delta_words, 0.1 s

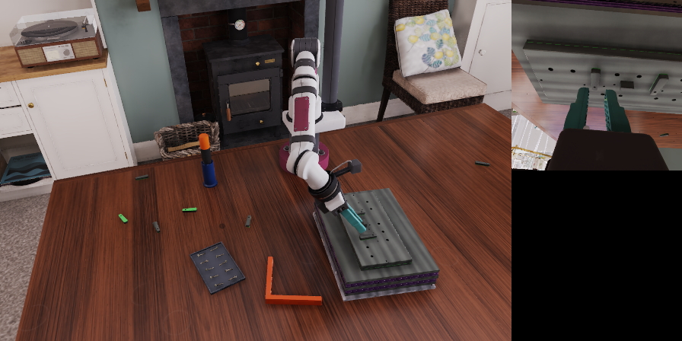R 214 711 737, 58 82 5, -10 1 100, 17. Camera 1604, -3 59 81, 100 5 0

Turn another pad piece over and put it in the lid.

R left 31 up 5 away 7 tipnear 1 cw 1 tipleft 3
